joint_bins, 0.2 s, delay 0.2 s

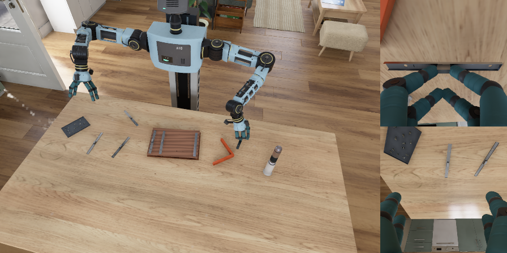R joints -4 98 17 115 90 -73 -62, 485 -394 286, 47 0 -88, 0 100 0, 112, tips 19 -66 131, 19 66 131, -19 66 131, -19 -66 131. L joints 78 86 -101 115 56 -79 25, 392 473 61, 9 40 -91, -98 22 0, 13, tips 19 15 130, 19 -15 130, -19 -7 130, -19 5 130. Torso joints 658. Base. Camera 1273 364 1166, -62 -15 -77, -22 97 -1

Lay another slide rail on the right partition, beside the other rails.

129 131 130 126 132 127 127 255 128 128 128 128 128 128 128 128 128 128 128 128 146 100 116 126 142 115 155 0 128 128 128 128 128 128 128 128 128 128 128 128 122 128 128 128
